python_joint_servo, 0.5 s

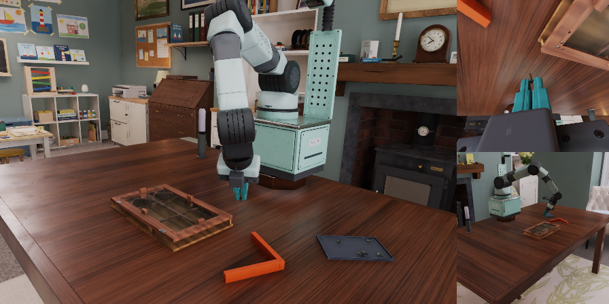R joints -9 62 27 91 -28 67 15, 376 144 93, -44 -28 -86, 55 -83 -1, 6. Camera 949 649 395, -70 -67 -25, -70 71 3
arm.servo_j([-0.155, 1.075, 0.463, 1.589, -0.483, 1.166, 0.255])
arm.gripper.move(0.006)

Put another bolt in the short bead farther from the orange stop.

arm.servo_j([-0.132, 1.163, 0.359, 1.414, -0.670, 1.428, -0.102])
arm.gripper.move(0.000)
